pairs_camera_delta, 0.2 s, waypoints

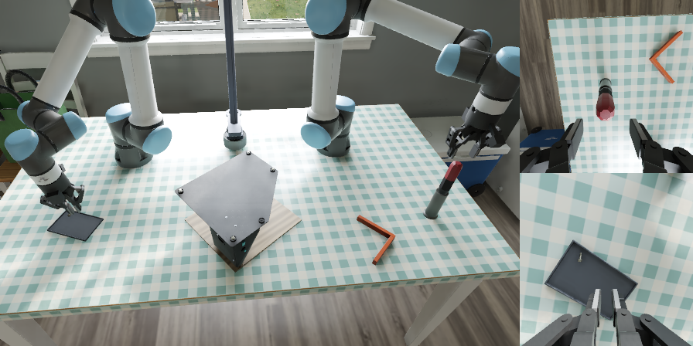R -600 109 1057, 6 67 74, 94 -28 18, 14. L 597 -63 965, -2 74 68, -100 3 -5, 60. Camera 1638, 1 -74 -67

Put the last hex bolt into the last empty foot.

R: position x=-34 y=+0 z=+14 rotation rx=-3.0 ry=+3.1 rz=+7.0 | L: position x=+0 y=+0 z=+0 rotation rx=+0.0 ry=+0.0 rz=-0.1
